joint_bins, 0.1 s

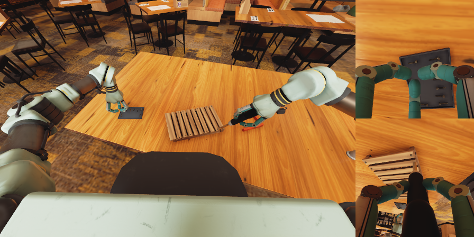R joints 67 72 -65 121 -108 87 52, 417 -272 168, 12 42 -90, -87 48 10, 23, tips 0 -17 146, 20 11 147, -16 8 147. L joints 70 43 -75 72 -145 116 6, 551 362 45, -11 10 -99, 95 30 -7, 12, tips 0 14 132, 12 -7 133, -12 -7 132. Torso joints 333. Base. Camera 98 0 598, 59 1 -81, 2 -100 0

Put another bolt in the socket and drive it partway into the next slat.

142 116 122 129 116 150 134 14 128 128 128 128 128 128 128 128 128 128 128 128 128 128 128 128 21 128 128 128 128 128 128 128 128 128 128 128 128 128
